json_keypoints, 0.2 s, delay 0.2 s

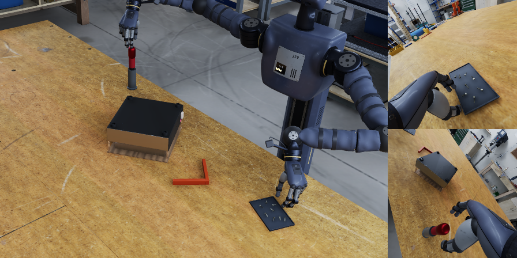R 342 -682 243, -6 -5 -100, 86 50 -7, 70, tips 15 5 124, 24 89 125, 6 89 125, -10 40 66, -22 39 60. L 522 291 28, 24 -13 -96, -46 -89 0, 40, tips 15 -19 125, 24 -74 126, 6 -74 125, -10 -40 66, -21 -39 59. Base. Camera 1741 876 1152, -64 -53 -55, -67 74 6
{"right": {"points": [348.9, -676.2, 362.9, 303.5, -704.3, 246.4, 380.9, -659.7, 240.0], "thumb": [14.6, 4.5, 124.4], "index": [24.0, 89.1, 125.2], "middle": [6.1, 89.1, 125.1], "ring": [-10.1, 40.3, 66.0], "little": [-21.6, 39.5, 59.6]}, "left": {"points": [493.8, 305.7, 143.1, 508.5, 263.8, 27.6, 536.3, 317.4, 27.5], "thumb": [14.8, -18.8, 124.8], "index": [23.6, -74.2, 125.7], "middle": [5.8, -74.1, 125.5], "ring": [-10.1, -40.2, 65.7], "little": [-21.1, -38.6, 59.4]}, "base": [0.0, 0.0, 0.000]}

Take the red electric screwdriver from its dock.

{"right": {"points": [345.9, -679.8, 332.3, 301.4, -708.5, 215.7, 378.8, -663.8, 209.5], "thumb": [14.6, 4.3, 124.3], "index": [24.0, 89.3, 125.1], "middle": [6.0, 88.6, 125.1], "ring": [-10.2, 40.0, 65.7], "little": [-21.5, 39.5, 59.6]}, "left": {"points": [493.9, 305.5, 143.2, 508.5, 263.5, 27.7, 536.5, 317.4, 27.6], "thumb": [14.8, -18.1, 124.9], "index": [23.6, -74.1, 125.7], "middle": [5.8, -74.1, 125.4], "ring": [-10.1, -40.3, 65.8], "little": [-21.0, -38.6, 59.4]}, "base": [0.1, 0.0, 0.000]}
